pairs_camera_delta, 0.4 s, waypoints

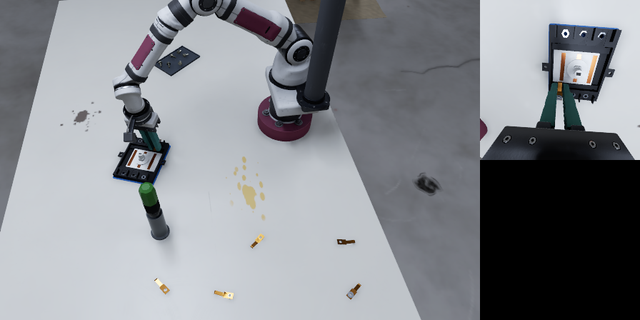R -249 -41 1129, 9 54 84, -97 -15 20, 10. Camera 1661, 1 -62 -78

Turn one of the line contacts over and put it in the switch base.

position x=+0 y=+7 z=+9 rotation rx=+0.5 ry=+0.0 rz=+0.0 grip=-10
